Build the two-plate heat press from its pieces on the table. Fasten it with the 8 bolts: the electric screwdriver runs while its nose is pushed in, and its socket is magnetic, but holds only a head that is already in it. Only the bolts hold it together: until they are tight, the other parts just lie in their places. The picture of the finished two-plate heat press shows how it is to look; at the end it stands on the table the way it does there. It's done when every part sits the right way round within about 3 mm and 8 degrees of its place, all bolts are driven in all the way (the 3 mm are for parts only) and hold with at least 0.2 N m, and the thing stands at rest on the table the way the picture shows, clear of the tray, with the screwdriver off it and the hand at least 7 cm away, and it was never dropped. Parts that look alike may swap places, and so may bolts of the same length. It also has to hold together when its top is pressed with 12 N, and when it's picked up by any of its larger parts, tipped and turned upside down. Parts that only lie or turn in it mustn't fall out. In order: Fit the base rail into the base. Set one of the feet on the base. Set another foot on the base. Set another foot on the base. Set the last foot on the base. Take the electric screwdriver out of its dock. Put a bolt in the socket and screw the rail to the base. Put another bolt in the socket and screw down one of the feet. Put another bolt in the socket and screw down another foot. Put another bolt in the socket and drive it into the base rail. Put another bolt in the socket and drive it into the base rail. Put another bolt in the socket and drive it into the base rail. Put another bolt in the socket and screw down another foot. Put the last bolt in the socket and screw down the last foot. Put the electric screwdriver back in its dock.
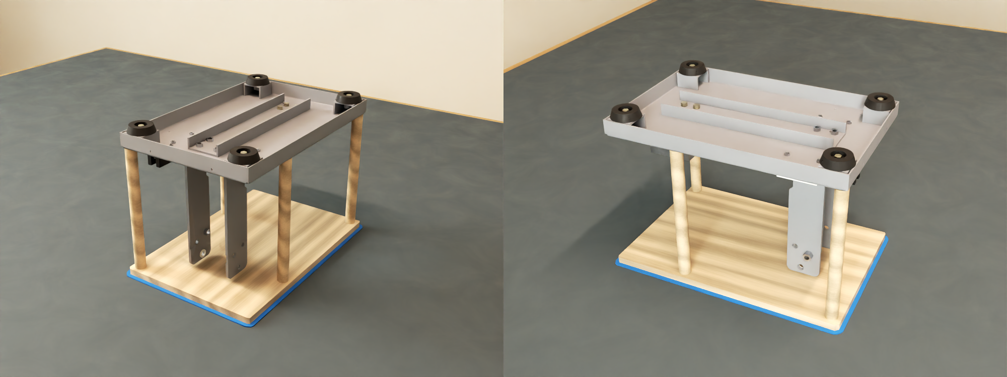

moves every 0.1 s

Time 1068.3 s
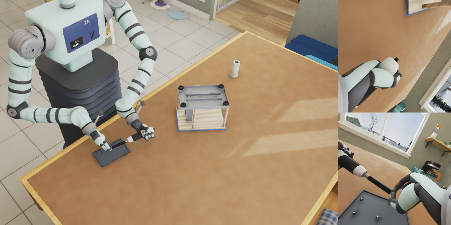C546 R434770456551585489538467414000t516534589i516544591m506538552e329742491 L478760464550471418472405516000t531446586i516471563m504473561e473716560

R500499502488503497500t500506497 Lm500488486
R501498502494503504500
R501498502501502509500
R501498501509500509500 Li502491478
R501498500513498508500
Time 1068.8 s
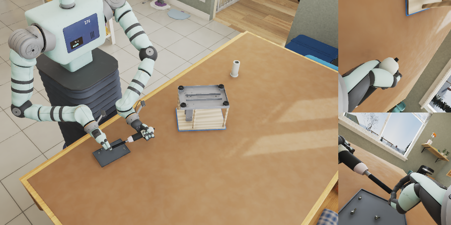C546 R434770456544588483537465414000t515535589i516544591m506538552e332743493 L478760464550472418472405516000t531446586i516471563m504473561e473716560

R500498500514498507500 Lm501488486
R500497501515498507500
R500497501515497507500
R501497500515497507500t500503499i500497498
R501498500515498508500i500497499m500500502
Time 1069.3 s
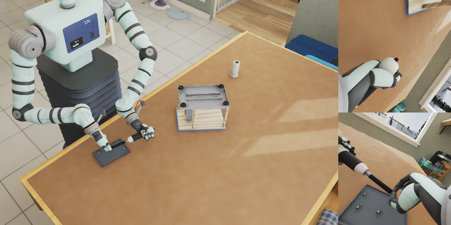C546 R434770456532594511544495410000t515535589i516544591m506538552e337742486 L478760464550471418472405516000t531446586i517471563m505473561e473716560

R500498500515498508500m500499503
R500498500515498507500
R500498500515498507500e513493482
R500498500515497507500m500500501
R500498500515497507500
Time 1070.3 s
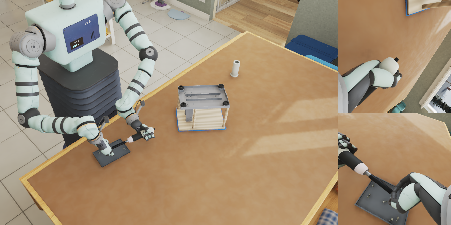C546 R434770457508582557546548425000t515535590i516544591m506537556e349736473 L478760464550471418472405516000t531446586i517471563m505473561e473716560

hold
hold
Lm500488486
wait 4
Ri500498499m500500501
Rt500501500i500500499m500501503
Rt500498500i500502500
R498499501t500493501i499507500m500501503
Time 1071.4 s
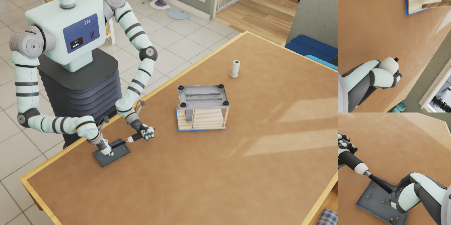C546 R434770457508582557546548425000t515535590i516544591m506537557e349736472 L478760464550471418472405516000t530446586i516471563m505473561e473716560

R495499499t500492501
R492499496m499500502 L500496502t498490494
R491500494t500497500 L501493502
R495500493 L503486503
R502499492m500500501 L506478504e514487501
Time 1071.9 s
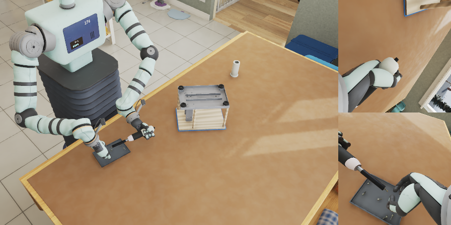C546 R431771454508582557546548425004t515528591i515551591m505538560e346735472 L479757465550472418472405516000t531447587i516471563m505473561e475715561

R506499491 L507474505t498490493
R507499492 L507474505500500500500
R506499494m500499501 L506478504
R504499496t500501500 L505483503
R502498498 L502490502
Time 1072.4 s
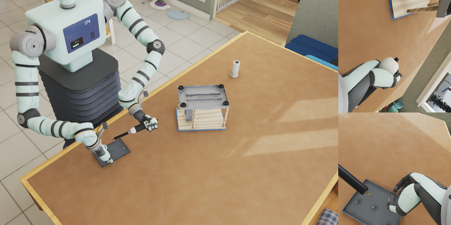C546 R434771449508582557546548425004t515527590i515551592m505537562e350734470 L482746466550472418472405515000t531446586i516471563m505473561e482708563

Rm500500501
hold
hold
hold
hold
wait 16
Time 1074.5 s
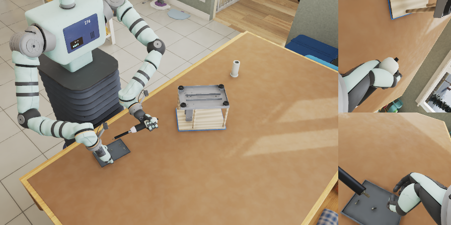C546 R434771449508582557546548425003t515528590i515551592m505537562e351734470 L482746466550471418471405516000t531446586i516471563m505473561e482708563

hold
hold
hold
Lt497490494m499488487
hold
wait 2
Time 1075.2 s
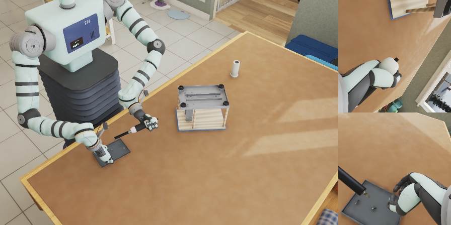C546 R434771449508582557546548425003t515528590i515551592m505537562e351734470 L482746466550471418471405516000t530446587i516471563m504472561e482708563

hold
Lm501488486
hold
hold
hold
hold
hold
hold
Lt498490493
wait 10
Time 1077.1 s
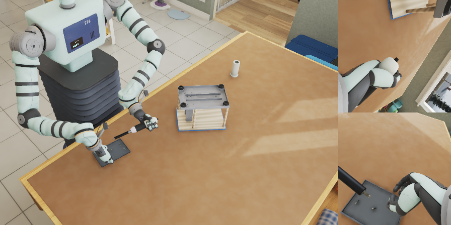C546 R434771449508582557546548425003t515528590i515551592m505537562e351734470 L482746466550471418471405516000t530446586i516471563m505472561e482708563

hold
hold
Li502491478
hold
hold
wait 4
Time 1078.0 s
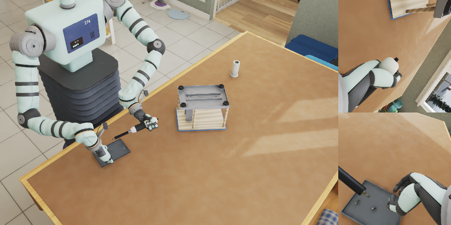C546 R434771449508582557546548425003t515528590i515551592m505537562e351734470 L482746466550471418471405516000t531446586i517471563m505472561e482708563

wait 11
Li501491479
hold
hold
hold
hold
hold
hold
hold
hold
Lt498490494
hold
hold
hold
hold
hold
hold
hold
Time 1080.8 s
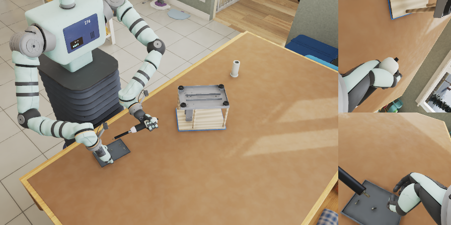C546 R434771449508582557546548425003t515528590i515551592m505537562e351734470 L482746466550471418471405516000t531446587i516471563m505472561e482708563

hold
hold
hold
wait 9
Lm500488485
hold
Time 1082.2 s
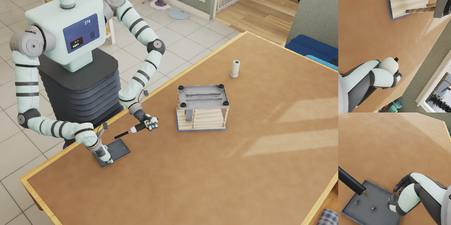C546 R434771449508582557546548425003t515528590i515551592m505537562e351734470 L482746466550471418471405516000t531446587i516471563m505473561e482708563

hold
hold
Lm500488486
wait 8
Lt498490493
hold
hold
hold
Lt497490493
Lm501488486
hold
hold
hold
Lt498490494
hold
hold
hold
Lm500488487
hold
hold
hold
hold
hold
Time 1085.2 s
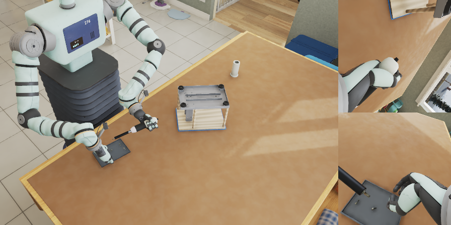C546 R434771449508582557546548425003t515528590i515551592m505537562e351734470 L482746466550471418471405516000t531446586i516471563m505472561e482708563

hold
hold
hold
hold
Lt497490494m499488486
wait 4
Lm501488486
hold
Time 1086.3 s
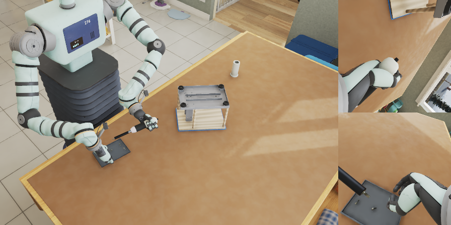C546 R434771449508582557546548425003t515528590i515551592m505537562e351734470 L482746466550471418471405516000t530446587i516471563m504472561e482708563

L501497502e501497498
L505497504
L510495507501500500500
R500498501 L514485508502501495500t498490493
L514473508503502490500e515480505
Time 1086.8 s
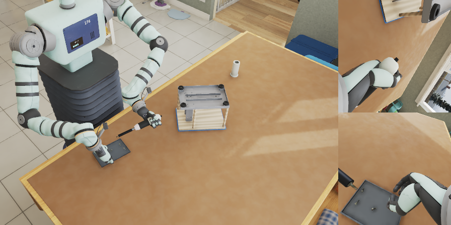C546 R434771449508582557546548425003t515528590i515551592m505537562e351734470 L487741469547470417466407514000t530446587i516471563m505472561e486705565

L511466507504503486500
L507462505505504484500e513472500
R498499503498497498500 L505460504505504483500
R497499505496494496500 L504460503505504482500
R497499507494491493500 L504460503505504482500e509470499
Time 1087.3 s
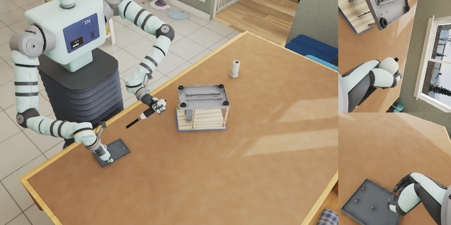C546 R433771450508584554552543426003t515528590i515551592m505537562e349734471 L490722471531466411439421509000t530446586i516471563m505473561e493690567

R497500508493489492500 L505460504504503483500
R497500508493488491500 L507460506505503483500
R496500508493488491500 L508460507505504482500e509468507
R496500508493488492500 L510461507505504482500
R496500508493488492500 L512462508505504483500
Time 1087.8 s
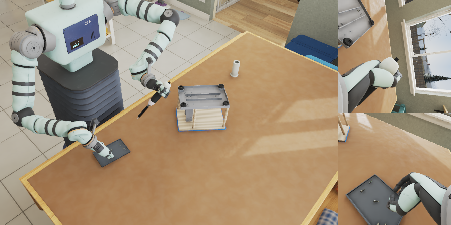C546 R432773453510589544573523436003t515528590i515551592m505537562e341737475 L494701473513468406417445508000t530446586i516471563m505473561e498673570

R497500508493488491500e490504511 L513463509505504483500e507471516
R496500509493488491500 L514464511504504483500i502491479
R496500509493488491500 L517467512504504483500
R497500508493488492500 L520472514505504482500e505478523
R497500507494490493500 L524483517506504482500
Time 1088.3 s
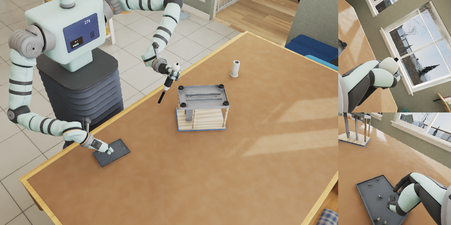C546 R430773457516592535588503453003t515528590i515551592m505537562e335738480 L503685479496476403404475511000t531446586i517471562m505473561e502658582

R497500506495492494500 L527495519505504483500
R498500504497495496500 L524510517505504483500
R499499502 L519519513505503483500e504510510
L513520509504503486500
L506515505503502491500
